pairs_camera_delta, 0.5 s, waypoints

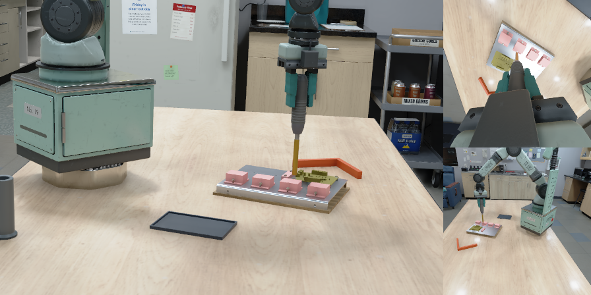R 168 -101 1596, -4 97 25, -95 4 -31, 31. Camera 502, 4 -97 -24

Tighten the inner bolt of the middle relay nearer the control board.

position x=-3 y=+16 z=+4 grip=-31
